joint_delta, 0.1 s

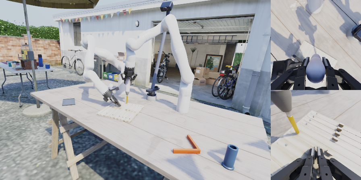R joints -10 60 -34 99 -13 51 135, 379 -78 36, -49 52 -70, 67 74 8, 6. L joints 70 26 33 100 -39 64 -68, 284 -71 208, -23 -27 -94, -74 67 -1, 36. Camera 1170 656 466, -78 -57 -27, -60 80 6

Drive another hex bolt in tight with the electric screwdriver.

R500505501504502487504502 L500499500501500499501464
